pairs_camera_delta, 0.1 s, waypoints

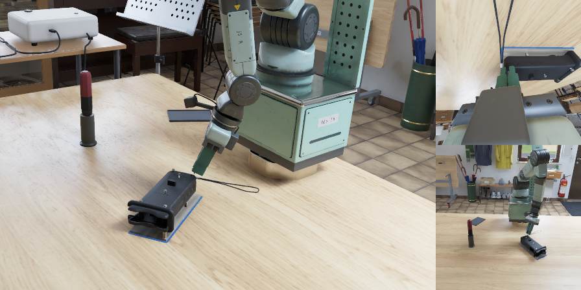R -43 53 1268, -44 82 38, -8 38 -92, 6. Camera 1405, 6 -91 -40

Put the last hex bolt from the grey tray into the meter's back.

position x=-6 y=+3 z=+1 rotation rx=-0.1 ry=+0.3 rz=+0.2 grip=-6
